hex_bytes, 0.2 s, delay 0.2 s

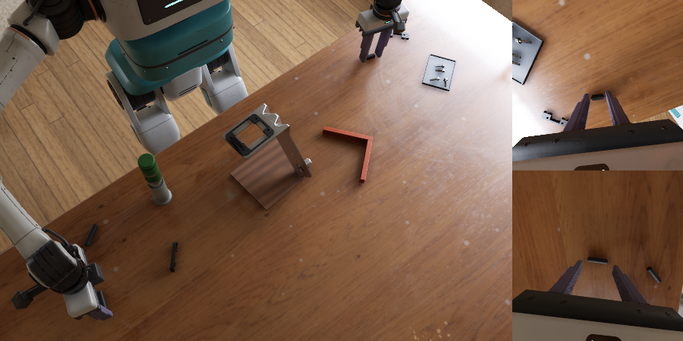R -341 1020 219, 1 100 1, -41 0 91, 73. L 332 1051 924, 0 100 1, -93 1 -37, 39. Base. Camera 1828, 0 89 46, 100 0 0

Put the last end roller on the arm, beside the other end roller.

8008008008008008006D3800800800800800800C88800800800
